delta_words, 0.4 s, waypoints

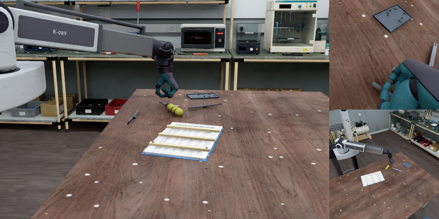R -19 368 1552, -48 88 -1, 80 45 39, 0, tips 18 43 102, 20 54 102, 7 33 72, -8 29 65, -17 31 58. Base. Camera 1165, 0 26 97, 100 0 0

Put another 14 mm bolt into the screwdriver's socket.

R right 1 down 3 tipaway 0t500503498i501498498m500500500r500500498l501500501 B500500500
